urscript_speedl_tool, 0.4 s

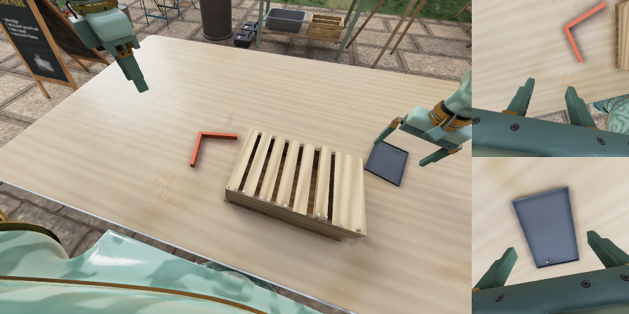R 475 403 285, 0 100 0, -78 -1 62, 110. L -215 216 339, 0 100 -1, 67 -1 -74, 49. Base. Head 18 57. Camera 461, 0 84 55, 100 0 0

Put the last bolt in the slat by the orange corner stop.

speedl(in_tool([-0.026, -0.028, -0.014, -0.41, 0.04, 0.70]), a=5) # right
rq_move(24) # right
speedl(in_tool([0.000, 0.000, 0.000, 0.00, 0.00, 0.00]), a=5) # left
rq_move(142) # left
set_base([0.000, 0.000, 0.000])
set_head([0.00, 0.00])
